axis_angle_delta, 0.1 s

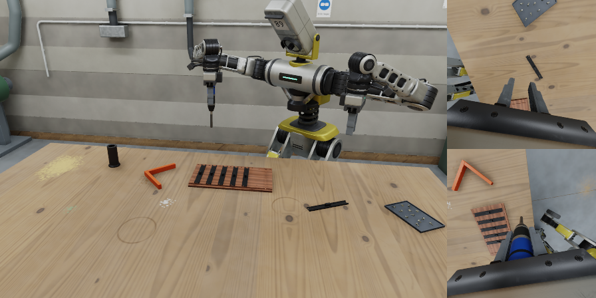R 447 -143 262, 0 0 -100, -76 -65 0, 32. L 340 402 255, 0 0 -100, 96 28 0, 30. Base. Camera 1329 822 623, -64 -65 -40, -71 70 1

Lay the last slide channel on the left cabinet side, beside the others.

right position: -0.3 -0.7 0.1; rotation: 0.00 0.00 -1.00 1.0; gripper: 2.2
left position: 0.6 -0.6 0.0; rotation: 0.00 0.00 -1.00 1.0
base: 0.2 0.1 5.6
